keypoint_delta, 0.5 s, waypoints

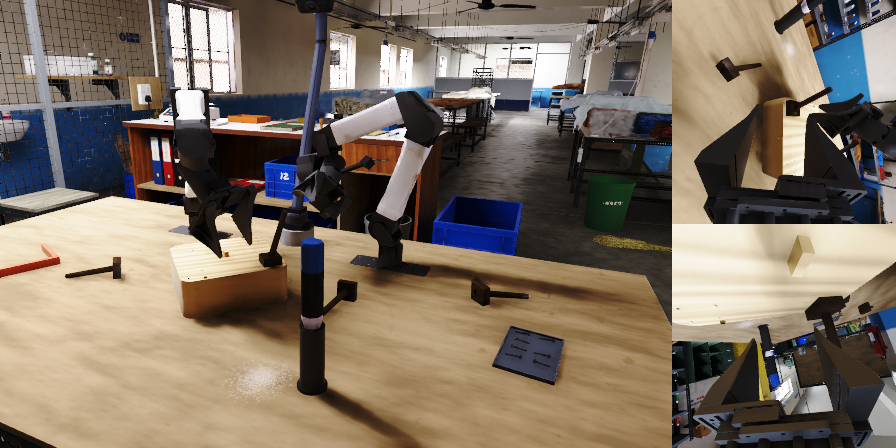R -204 333 892, 60 68 -41, 63 -9 77, 74. L -19 281 1011, -25 50 -83, -74 -65 -17, 62. Camera 1220, 0 30 95, 100 -2 0

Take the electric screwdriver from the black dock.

R500500500 L495506456572550492518551568
